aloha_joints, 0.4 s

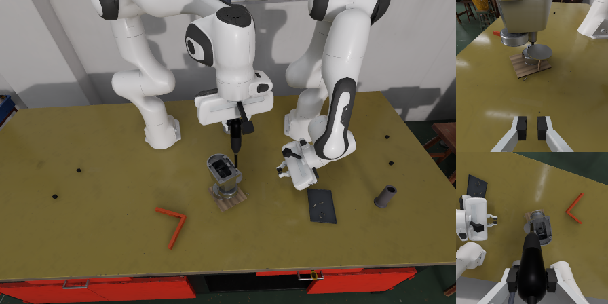R joints 3 -6 39 109 3 75 25, 453 8 428, 0 -1 -100, 26 -97 1, 33. L joints 1 7 8 159 94 56 17, 380 184 104, 6 -86 -51, -100 -9 3, 13. Camera 969 -6 884, -67 -2 -74, 2 100 -4
[0.016, 0.128, 0.133, 2.783, 1.647, 0.986, 0.297, 0.16, 0.052, -0.097, 0.675, 1.908, 0.058, 1.315, 0.445, 0.41]

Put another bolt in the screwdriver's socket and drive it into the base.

[0.199, 0.296, 0.268, 2.614, 1.962, 0.648, 0.267, 0.16, 0.022, -0.148, 0.616, 2.011, 0.085, 1.248, 0.349, 0.28]
